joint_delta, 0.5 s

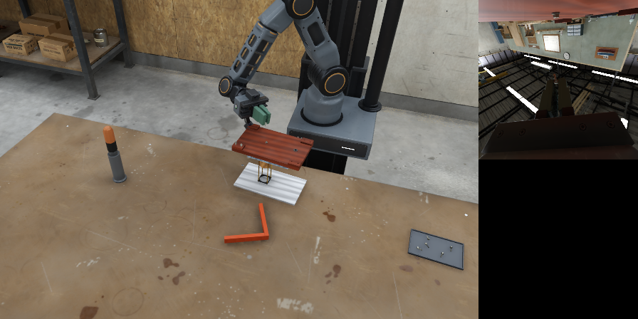R joints 55 21 129 76 95 24, 380 -138 263, 63 77 -5, -77 63 -10, 6. Torso joints 460. Base. Camera 1387 123 979, -72 -24 -65, -32 95 0

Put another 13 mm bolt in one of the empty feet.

R653590517490601445494 B500500500
